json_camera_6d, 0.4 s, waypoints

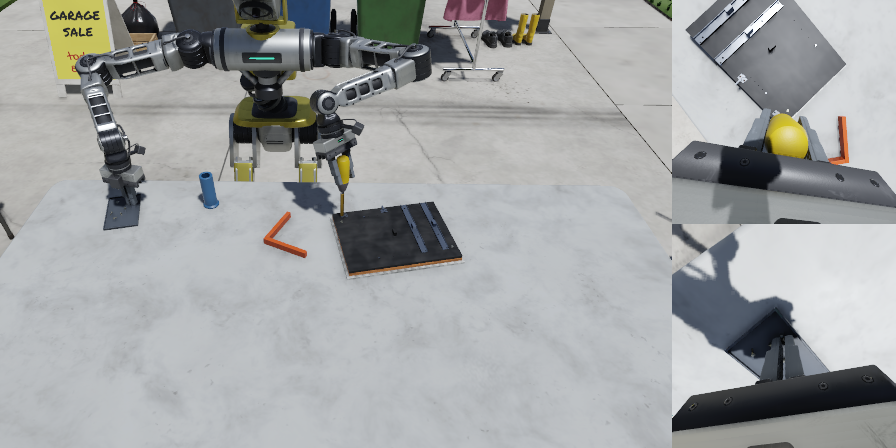R -619 -72 1528, 0 75 66, 97 16 -17, 5. L 23 -128 1373, 26 88 41, -71 46 -54, 37. Base. Camera 978, 0 -75 -66
{"right": {"position": [-0.619, -0.072, 1.528], "rotation": [0.235, -0.645, 0.727, 0.972, 0.159, -0.173], "gripper": 0.005}, "left": {"position": [0.023, -0.128, 1.373], "rotation": [0.658, 0.148, -0.739, -0.708, 0.457, -0.539], "gripper": 0.037}, "base": [0.000, 0.000, 0.000]}

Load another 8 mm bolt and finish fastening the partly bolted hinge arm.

{"right": {"position": [-0.617, -0.071, 1.533], "rotation": [0.235, -0.647, 0.726, 0.972, 0.160, -0.172], "gripper": 0.008}, "left": {"position": [0.024, -0.125, 1.375], "rotation": [0.657, 0.157, -0.737, -0.708, 0.465, -0.532], "gripper": 0.027}, "base": [0.000, 0.000, 0.000]}
